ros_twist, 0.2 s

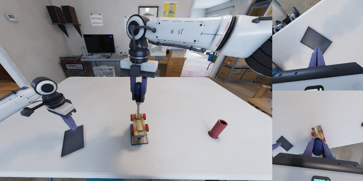R 483 -10 246, 0 0 -100, -36 -93 0, 30. L 463 337 65, 1 -5 -100, 37 93 -4, 2. Base. Camera 158 0 496, 84 0 -54, 0 -100 0

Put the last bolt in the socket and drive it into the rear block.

right_twist: {linear: {x: 0.002, y: -0.002, z: -0.004}, angular: {x: 0.00, y: 0.00, z: 0.00}}
right_gripper: {position: 0.000}
left_twist: {linear: {x: -0.002, y: -0.102, z: 0.184}, angular: {x: -0.43, y: 0.07, z: 1.12}}
left_gripper: {position: 0.000}
cmd_vel: {linear: {x: 0.000, y: 0.000}, angular: {z: 0.00}}
